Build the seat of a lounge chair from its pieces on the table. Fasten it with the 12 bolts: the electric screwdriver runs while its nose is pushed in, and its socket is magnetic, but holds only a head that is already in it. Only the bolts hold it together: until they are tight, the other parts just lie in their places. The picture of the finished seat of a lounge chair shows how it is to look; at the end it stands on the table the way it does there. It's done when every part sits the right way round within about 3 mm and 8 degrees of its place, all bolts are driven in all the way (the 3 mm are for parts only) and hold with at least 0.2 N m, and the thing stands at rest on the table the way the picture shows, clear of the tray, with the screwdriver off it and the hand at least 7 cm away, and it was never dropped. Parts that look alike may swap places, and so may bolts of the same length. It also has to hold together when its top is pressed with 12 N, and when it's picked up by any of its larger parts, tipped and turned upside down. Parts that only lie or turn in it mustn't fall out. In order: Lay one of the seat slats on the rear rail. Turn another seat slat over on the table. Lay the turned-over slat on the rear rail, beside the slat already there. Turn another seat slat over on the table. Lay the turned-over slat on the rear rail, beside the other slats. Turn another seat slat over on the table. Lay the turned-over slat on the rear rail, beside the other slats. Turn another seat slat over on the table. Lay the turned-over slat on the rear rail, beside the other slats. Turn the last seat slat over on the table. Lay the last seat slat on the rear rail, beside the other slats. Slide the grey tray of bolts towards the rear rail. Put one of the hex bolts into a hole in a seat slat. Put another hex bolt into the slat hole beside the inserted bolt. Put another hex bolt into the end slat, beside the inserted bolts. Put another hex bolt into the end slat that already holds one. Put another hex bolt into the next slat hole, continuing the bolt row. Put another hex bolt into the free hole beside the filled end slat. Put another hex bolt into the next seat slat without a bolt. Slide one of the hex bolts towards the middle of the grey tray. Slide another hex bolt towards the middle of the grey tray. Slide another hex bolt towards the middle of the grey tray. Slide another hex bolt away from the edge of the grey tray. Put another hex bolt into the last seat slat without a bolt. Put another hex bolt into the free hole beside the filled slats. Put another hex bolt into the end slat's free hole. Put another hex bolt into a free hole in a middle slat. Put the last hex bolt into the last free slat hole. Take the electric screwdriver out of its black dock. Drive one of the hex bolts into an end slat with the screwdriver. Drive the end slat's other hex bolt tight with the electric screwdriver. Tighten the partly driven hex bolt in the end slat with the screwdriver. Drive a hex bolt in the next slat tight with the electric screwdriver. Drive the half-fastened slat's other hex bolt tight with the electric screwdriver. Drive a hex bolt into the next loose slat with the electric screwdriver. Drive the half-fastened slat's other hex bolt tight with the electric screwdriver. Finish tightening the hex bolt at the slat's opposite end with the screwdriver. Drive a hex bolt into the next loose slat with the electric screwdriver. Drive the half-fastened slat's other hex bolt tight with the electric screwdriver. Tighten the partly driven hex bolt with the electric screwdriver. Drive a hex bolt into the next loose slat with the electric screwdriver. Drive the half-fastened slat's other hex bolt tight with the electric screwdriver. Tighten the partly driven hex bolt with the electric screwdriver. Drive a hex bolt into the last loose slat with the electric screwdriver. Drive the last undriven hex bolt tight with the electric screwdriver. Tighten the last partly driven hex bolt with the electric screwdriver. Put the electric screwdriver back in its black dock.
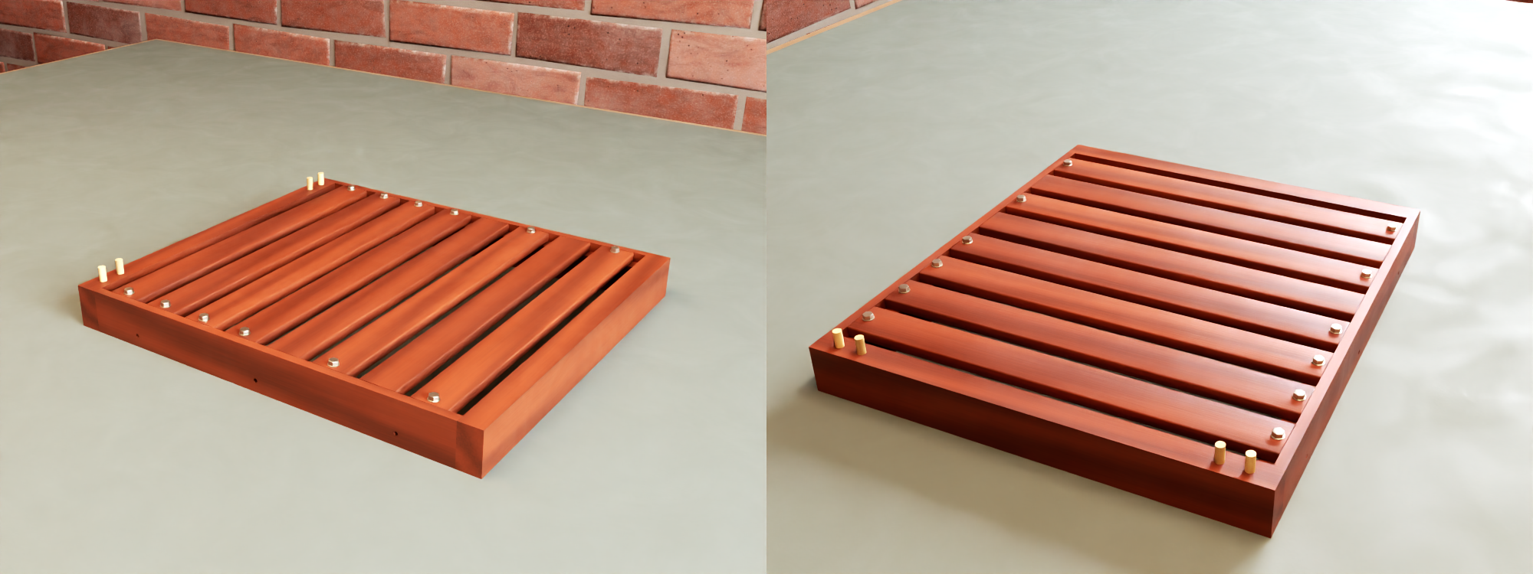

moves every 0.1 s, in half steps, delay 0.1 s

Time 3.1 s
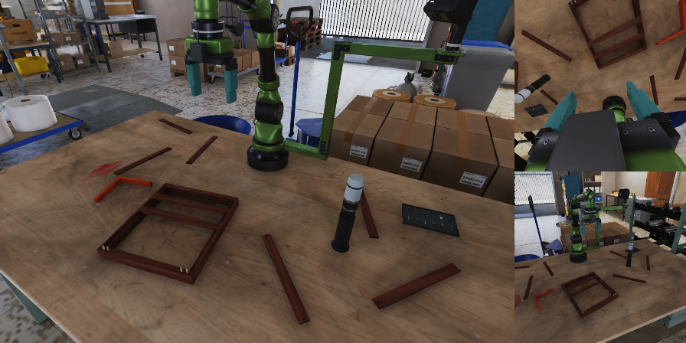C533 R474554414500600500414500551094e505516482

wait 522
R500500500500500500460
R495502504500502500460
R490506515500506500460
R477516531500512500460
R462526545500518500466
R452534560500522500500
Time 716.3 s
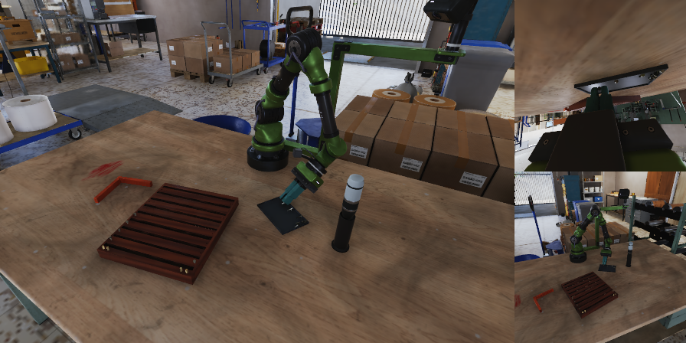C533 R522640424434570474537500407006e531529454

R486458467490520481500
R475462453485530474500
R468468442481536467500
R461472434480540465500
R457476432480542465500
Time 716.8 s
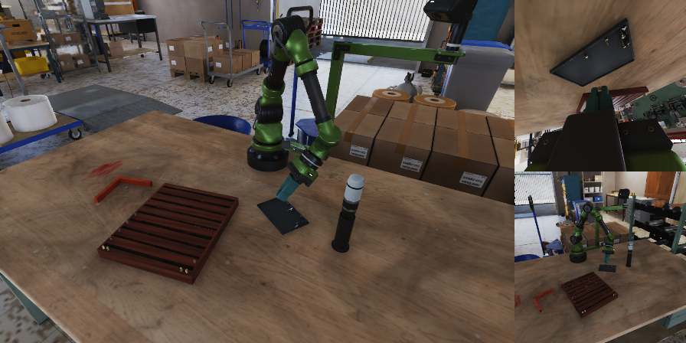C533 R516630413444580479513484402006e520522462

R452478433480544465500
R448480436480544465500
R443486440480544465500
R442492444480546465500
R441496446482546466500
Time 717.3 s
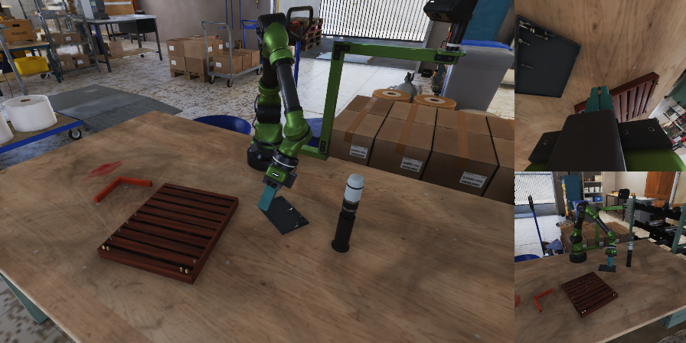C533 R503624395466592482464470412006e509521463

R438498446482546466500
R430502449483546464500
R423506450485546465500
R421514453485548465500
R425520458487546466500
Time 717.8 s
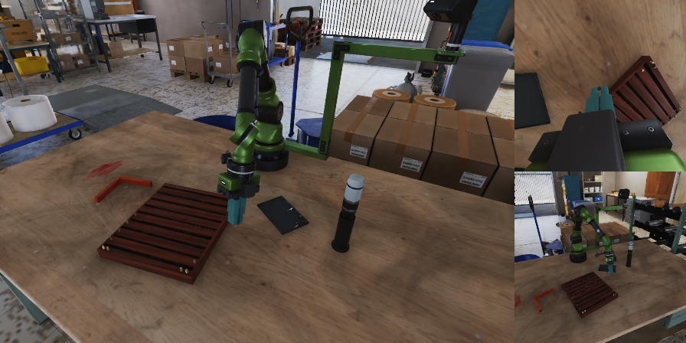C533 R484624380490597477421479443006e495526458

R430522465486540470500
R437520473488534476500
R456514481493524483500
R475510487497514489500
R489506494
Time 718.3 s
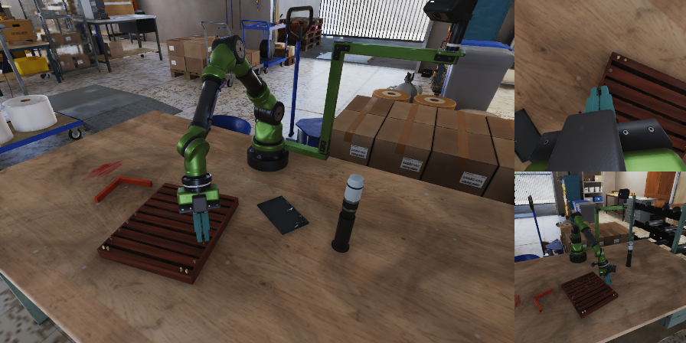C533 R466630371506594468403498476006e480535454

hold
hold
R500500500500500500500
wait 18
R500502500
R501508498
R502516496
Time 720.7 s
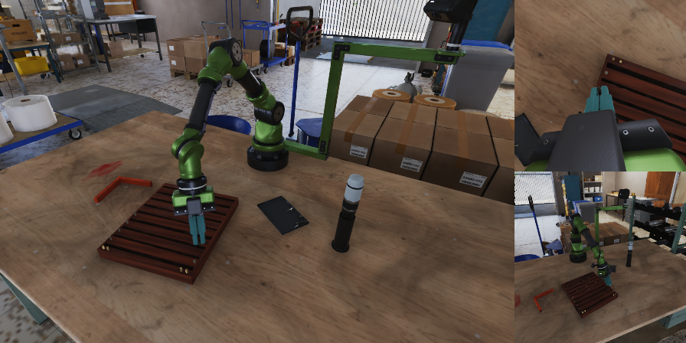C533 R464630370507594467402500479006e479536453

R499524497
R498524499
R501516503
R501508503
hold
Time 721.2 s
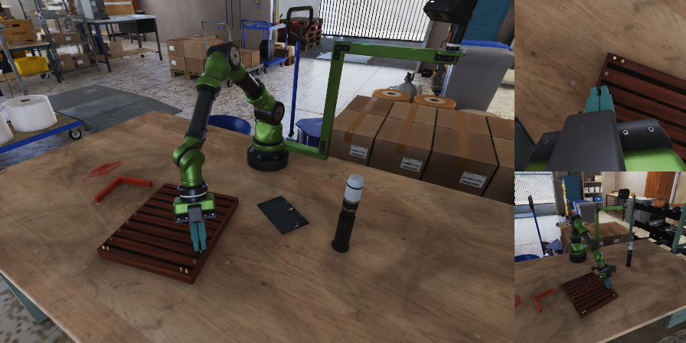C533 R464636370507594467402500479006e477538451

R500502500
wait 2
R500500500
hold
R502502501
hold
R502504501
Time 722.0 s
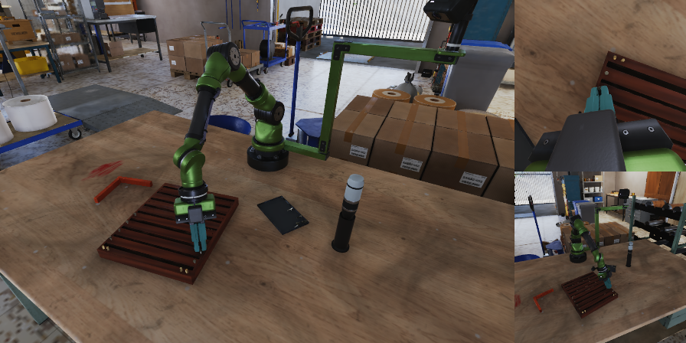C533 R464636370507594467402500479006e477538451

hold
hold
R502502501
hold
hold
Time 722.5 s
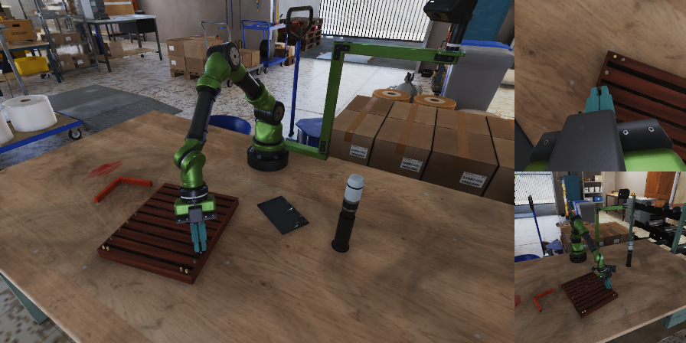C533 R464637371507594467402500479006e477538451

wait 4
R500502500501500498514
R500502500501500498505
hold
R500500500
hold
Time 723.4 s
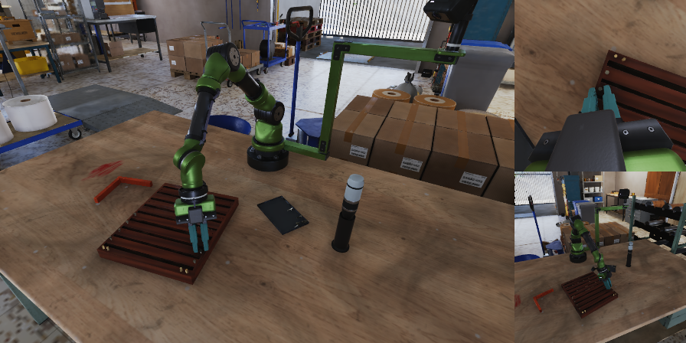C533 R465637371508594467402501479011e477538451

hold
hold
hold
hold
hold
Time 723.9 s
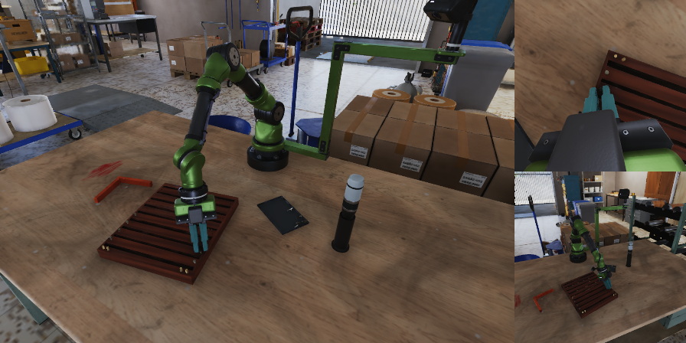C533 R465637371508594467402500479011e477538451

hold
hold
hold
hold
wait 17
R500496500
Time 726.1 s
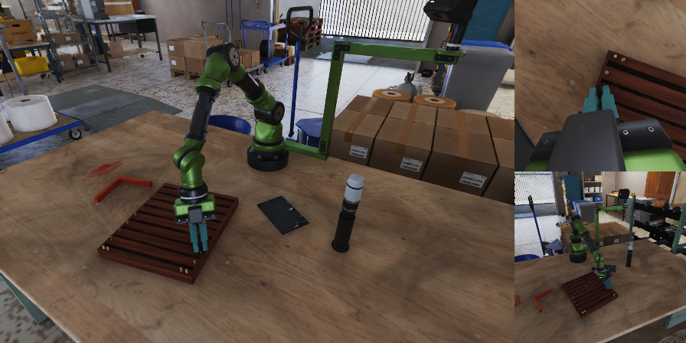C533 R465637371508594467402500479011e477538451

R498490499
R500482500499498502500
R505472503501496503511
R520468506503490506500
R536470510506482514500
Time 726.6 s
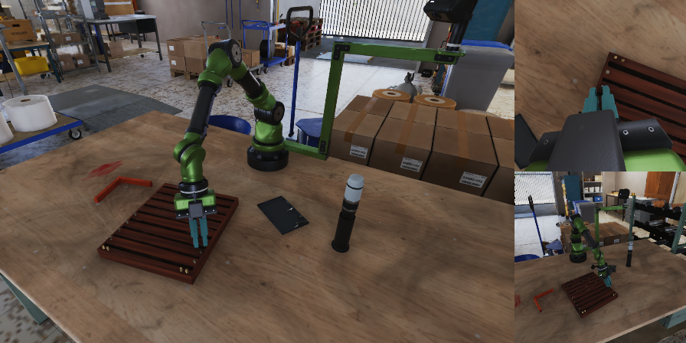C533 R465632371507594467403499476011e478536453

R555476520509472521500
R572482527511462526500
R579488535514456530500
R577494539517456532500
R575498542517454532500
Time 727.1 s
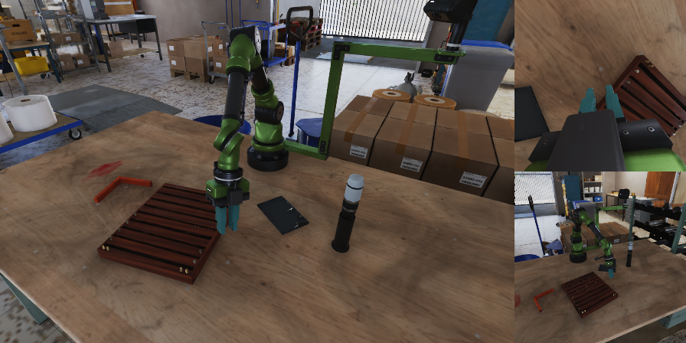C533 R483627378493597477418481445022e492528455

R575498547517454532500
R574500549517454532500
R569504548517454532500
R564508550517454532500
R559510552517456532500
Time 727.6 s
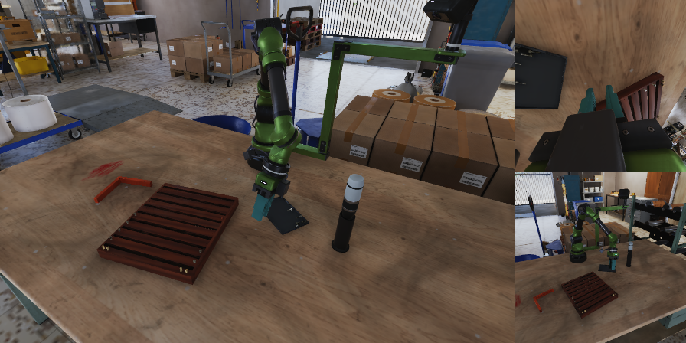C533 R503627391471594484459473413022e507523459

R557512555519456533500
R557514560519456533500
R550518563521456534500
R546522563521458534500
R541524556518462530500
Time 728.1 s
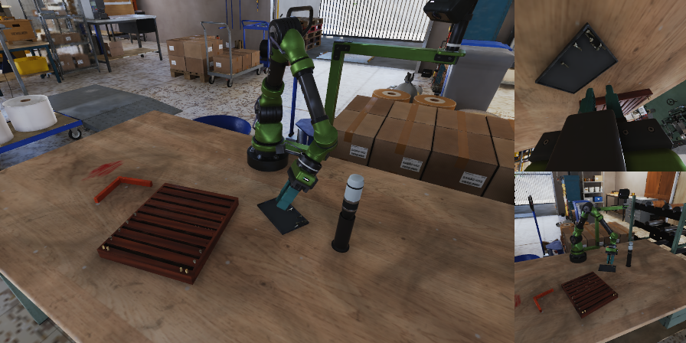C533 R518631408448584483507484401022e519523460

R534524547515468526500
R522520535512476520500
R513512523509484514500
R507506513505492507500
hold
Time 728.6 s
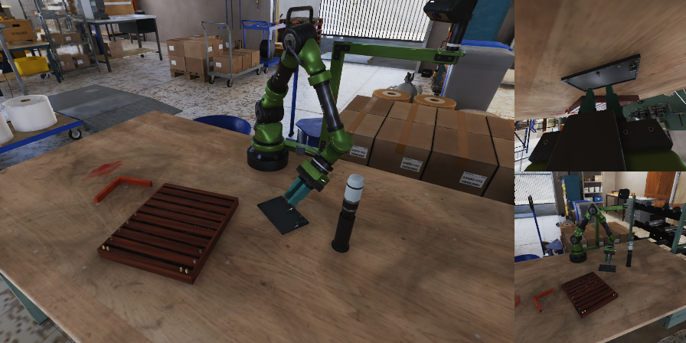C533 R525636418437574478532500405022e529527457

hold
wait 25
R500500500500500500488
R499502502
R499506502
R499510502
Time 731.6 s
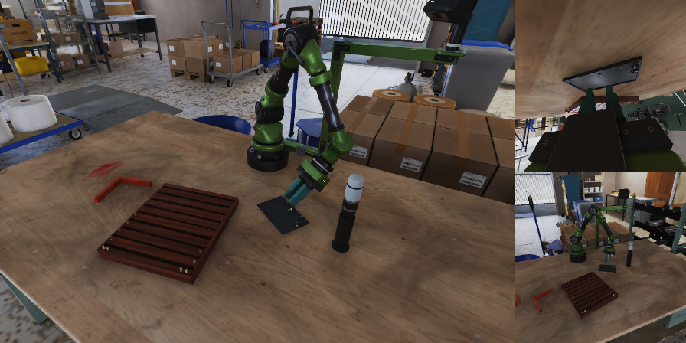C533 R525636418437574478532500405022e529527456

R501514498
R505516496
R505516496500498500500
R502516496
R501514498
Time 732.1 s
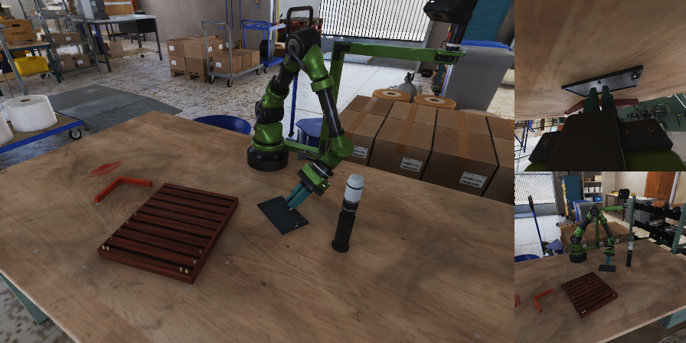C533 R526640417437574478533500406010e531529453

R500510500
R498510499
R498508499
R500504500
hold
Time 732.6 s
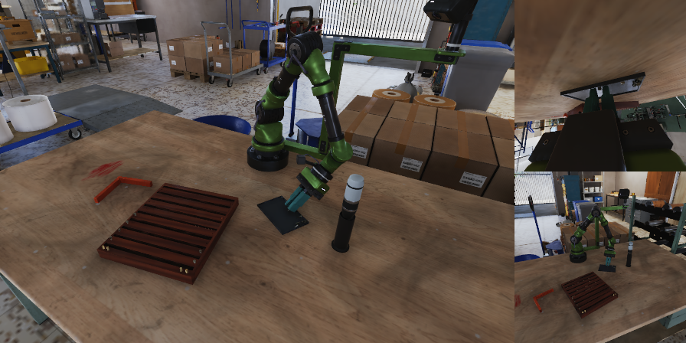C533 R526643417437574478533500406010e532531451

R500502500500500500490
hold
hold
hold
hold
R500502500
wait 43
R500498500
R501494498
R499482497
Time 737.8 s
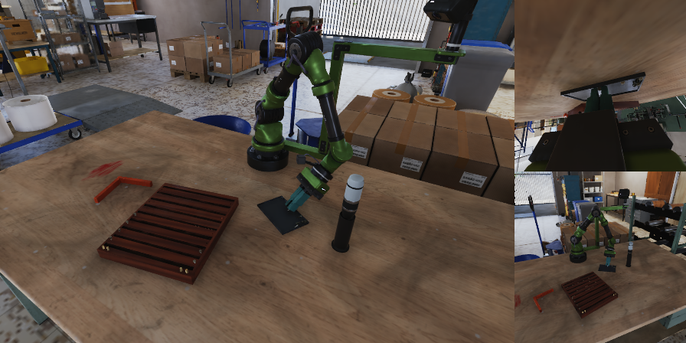C533 R526643417437574478533500406006e532531451

R494470499499502497500
R478462502499510493500
R463458505499518486500
R444458507496528478500
R429464505494538472500
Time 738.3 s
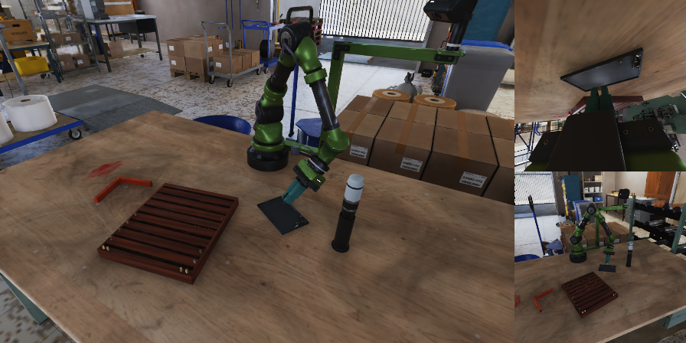C533 R521634417440578482526497404006e525525459

R418472504492544468500
R412480503490546468500
R411482500488546467500
R411484498486546467500
R412488496485546469500
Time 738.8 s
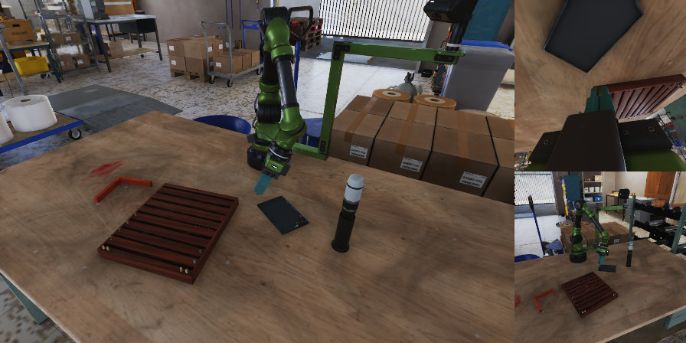C533 R499627418462592495483488402006e511517474

R412490496485546469500
R406492493484546471500
R401494490485544474500
R402498493484540475500
R404502497483538477500
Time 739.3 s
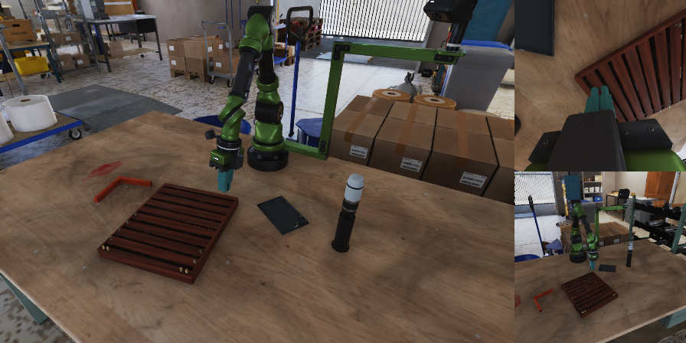C533 R473624417488599491439486422006e502517477

R405504499484536480500
R406504497485534481500
R404506501484534483500
R401508506484532483500
R400510513483530484500
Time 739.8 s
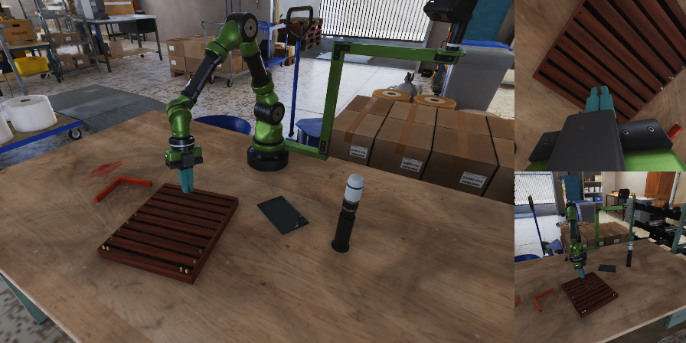C533 R446625416503597478414491450006e487522473

R402514513483530484500
R413516515486526488500
R428516516489520492500
R450512512492516494500
R468506508494510494500
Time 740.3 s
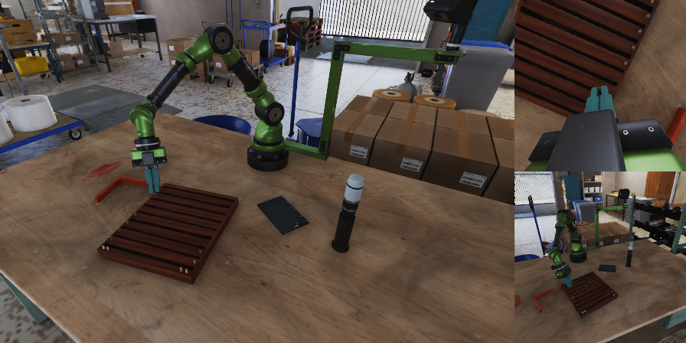C533 R421629420508592463403498474006e470530474

R485502503
hold
R500500500
hold
hold
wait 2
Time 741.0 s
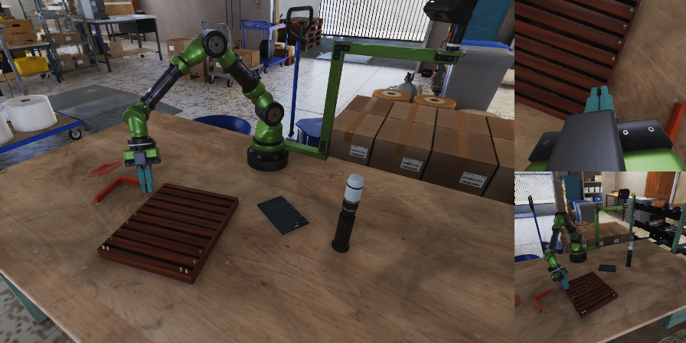C533 R416630421509591460402500478006e467532475

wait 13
R498506499
R496512498
R496520498
R497526501
R497520501500502500500
R500514500
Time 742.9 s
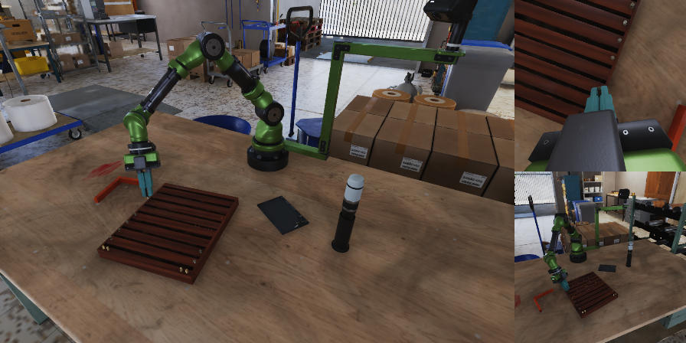C533 R416634421509591460402500478006e464534474

R500508500
hold
R499500502
hold
R500502500
